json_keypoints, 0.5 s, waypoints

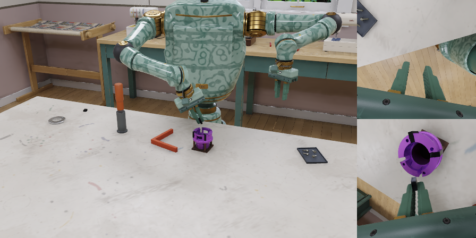R 482 28 103, -15 40 -91, 31 -85 -42, 7. L 354 350 173, 0 0 -100, -68 -73 0, 27. Base. Camera 1846 183 705, -90 -16 -40, -17 99 -1
{"right": {"points": [499.8, -19.9, 212.1, 477.8, 39.1, 109.0, 486.1, 16.5, 97.8]}, "left": {"points": [353.8, 349.0, 292.8, 337.7, 332.4, 172.8, 369.7, 366.8, 172.9]}, "base": [0.0, 0.0, 0.000]}

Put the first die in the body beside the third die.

{"right": {"points": [500.4, -21.1, 204.9, 479.7, 36.1, 101.0, 486.0, 18.8, 92.2]}, "left": {"points": [353.7, 349.1, 292.7, 337.6, 332.5, 172.7, 369.6, 366.9, 172.8]}, "base": [0.2, 0.0, 0.000]}
